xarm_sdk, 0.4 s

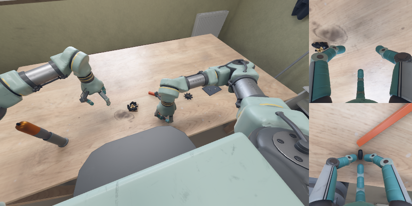R 345 -175 786, -1 0 -100, -29 -96 1, 21, tips 0 -19 147, 16 9 146, -16 9 146. L 527 132 859, -1 0 -100, -16 99 0, 83, tips 0 50 147, 43 -25 146, -43 -24 146. Base. Camera 94 -24 1337, 54 -19 -82, -33 -94 0
right.set_servo_cartesian([345.3, -174.6, 785.7, 179.7, 0.3, -16.7])
right.set_gripper_position(128)
right.move_thumb(0.0, -19.2, 146.6)
right.move_index(16.0, 8.9, 146.2)
right.move_middle(-16.1, 9.3, 146.3)
left.set_servo_cartesian([527.1, 132.0, 858.6, 179.8, -0.4, -170.8])
left.set_gripper_position(498)
left.move_thumb(0.0, 49.9, 146.6)
left.move_index(42.8, -24.7, 146.0)
left.move_middle(-43.1, -24.5, 146.2)
base.move(0.0, 0.0, 0.0)

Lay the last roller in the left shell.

right.set_servo_cartesian([345.3, -174.7, 781.4, 179.7, 0.1, -16.9])
right.set_gripper_position(131)
right.move_thumb(0.0, -19.6, 146.1)
right.move_index(16.5, 9.4, 146.4)
right.move_middle(-16.2, 9.5, 146.7)
left.set_servo_cartesian([527.1, 132.0, 858.8, 179.9, -0.4, -170.8])
left.set_gripper_position(501)
left.move_thumb(0.0, 50.1, 146.6)
left.move_index(43.1, -25.0, 146.0)
left.move_middle(-43.4, -24.6, 146.2)
base.move(0.0, 0.1, 0.0)
